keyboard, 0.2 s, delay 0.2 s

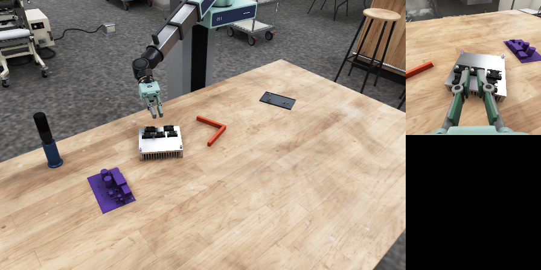R -142 625 936, 36 33 -87, -92 -1 -39, 13. Base. Camera 723, 3 61 79, 100 -4 0

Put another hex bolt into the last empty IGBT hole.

> d44 f2 w25 i5 q7 j4
